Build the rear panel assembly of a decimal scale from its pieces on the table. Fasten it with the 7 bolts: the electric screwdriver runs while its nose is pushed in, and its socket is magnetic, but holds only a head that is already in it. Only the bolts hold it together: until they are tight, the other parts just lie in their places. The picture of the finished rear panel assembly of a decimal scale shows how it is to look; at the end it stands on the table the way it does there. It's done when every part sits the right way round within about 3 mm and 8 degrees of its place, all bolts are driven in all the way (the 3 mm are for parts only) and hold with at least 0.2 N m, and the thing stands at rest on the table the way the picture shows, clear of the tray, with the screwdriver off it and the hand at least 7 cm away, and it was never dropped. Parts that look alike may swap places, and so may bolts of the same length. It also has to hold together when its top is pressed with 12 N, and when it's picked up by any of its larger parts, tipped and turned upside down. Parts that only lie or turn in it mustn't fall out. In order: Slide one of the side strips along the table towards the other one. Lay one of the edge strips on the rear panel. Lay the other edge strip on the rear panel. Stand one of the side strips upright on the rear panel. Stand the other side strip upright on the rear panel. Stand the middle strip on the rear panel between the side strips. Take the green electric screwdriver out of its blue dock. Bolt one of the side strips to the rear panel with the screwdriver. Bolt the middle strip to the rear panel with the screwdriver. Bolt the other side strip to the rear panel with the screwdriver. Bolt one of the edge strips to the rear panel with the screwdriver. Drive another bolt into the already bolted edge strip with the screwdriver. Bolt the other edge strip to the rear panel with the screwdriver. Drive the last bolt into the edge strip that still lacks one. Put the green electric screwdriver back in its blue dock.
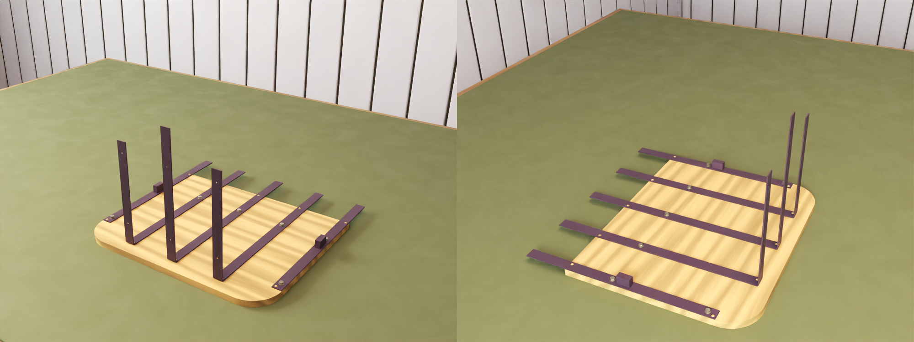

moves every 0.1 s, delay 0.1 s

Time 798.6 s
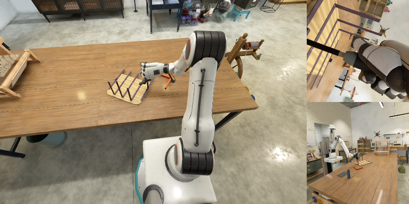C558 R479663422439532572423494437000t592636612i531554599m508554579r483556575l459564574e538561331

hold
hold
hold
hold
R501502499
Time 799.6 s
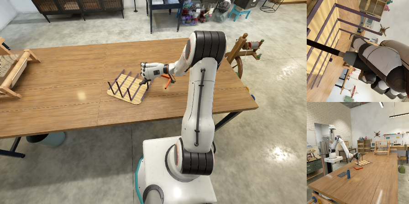C558 R479663422439532573422494438000t592636612i531554599m508554579r483556575l459564574e539561331

R500503498
hold
hold
hold
hold
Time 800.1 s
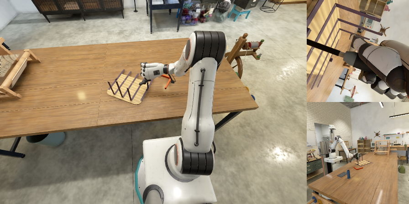C558 R479664422439532573422494438000t592636612i531554599m508554579r483556575l459564574e538561331

Ri501501496
R500502499501501501500
Ri500501496
hold
hold
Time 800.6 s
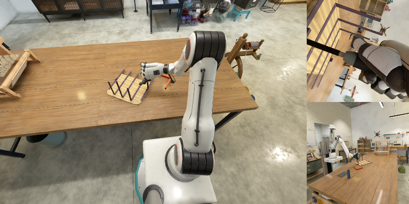C558 R479664422440532573422494438000t592636612i531553597m508554579r483556575l459564574e538561331

R501502498
hold
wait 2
R500502499501501500500
hold
R501502498502500501500
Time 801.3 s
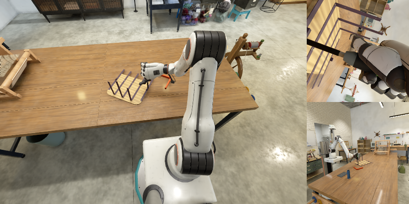C558 R479664423441533574421494439000t592636612i531553597m508554579r483556574l459564574e538561331

hold
hold
R500502498
hold
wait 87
R503499499500500503500
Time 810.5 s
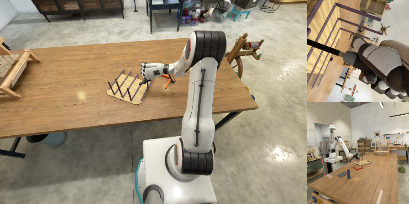C558 R479664422440532574421494439000t592636612i531553597m508554579r483556574l459564574e538561331

R507495500499500506500
R512496502498500510500i501501496
R517498504496500514500
R519500506494500515500
R519501507494500515500i500501496
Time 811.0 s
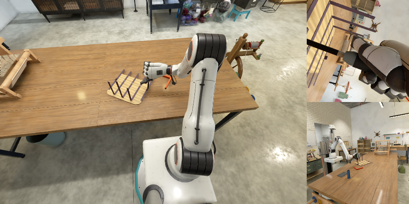C558 R485662424436526572423479439000t592636612i531553596m508554579r483556574l459564574e544568337

R517502506494500514500
R514502505495500512500
R508497503497500507500i500501496
R502492500
R500486499499501500500r500501498
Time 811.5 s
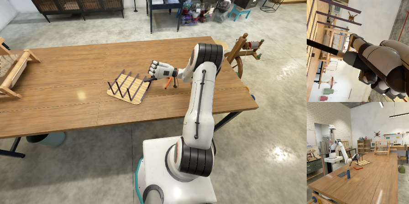C558 R491662426431517570430459441000t592636612i531552595m508554579r483556574l459564574e548577341

R502483498
R515484499499505498500
R531489500499509496500
R542493499498511494500
R546497499498513493500
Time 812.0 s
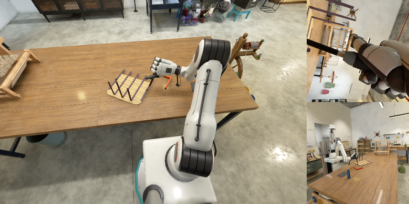C558 R501656427439521576423461449000t592636612i531552595m508553579r483556574l459564574e552568334

R548498500498514493500i500501497
R549499500498514493500
R548499499498514493500
R549499499497514493500
R549498499497515493500
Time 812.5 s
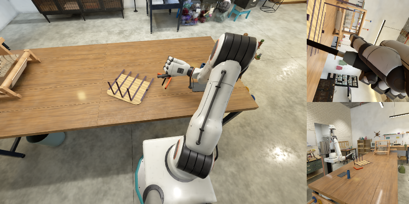C558 R528656427463529588409470471000t592636612i531552595m508553579r483556574l459564574e560559324

R548498499498515492500
R547498499498515492500
R547498499497514493500
R547499499497515493500
R548498499498515492500
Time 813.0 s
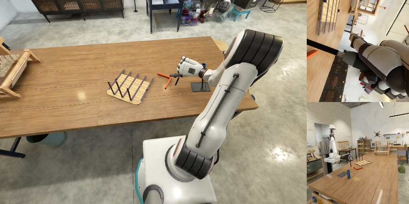C558 R556656428491535593402482497000t592636612i531552595m508553579r483556574l459564574e564553315

R547498499498515492500
R547497498497515493500
R546497499497515493500
R547497501498515493500
R547498502498515493500
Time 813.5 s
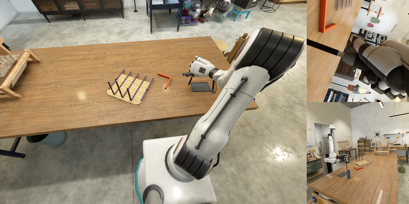C558 R584656427520537591403495523000t592636612i531552594m508553579r483556574l459564574e565550309

R547498501498515493500
R546498500498515493500
R542500500498514493500
R532505500498511495500
R519511499498507497500
